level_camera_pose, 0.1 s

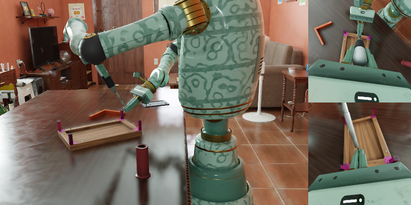R -130 380 1342, -71 57 -42, -51 0 86, 2. L -212 212 1289, 42 87 26, 45 5 -89, 32. Base. Camera 483, -1 26 97, 100 3 0
R468595586429557458449500586002 L447553572542587526545505411032 B500500500

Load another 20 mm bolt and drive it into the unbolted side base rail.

R468595586430557457449500586000 L446554572542587526545505411023
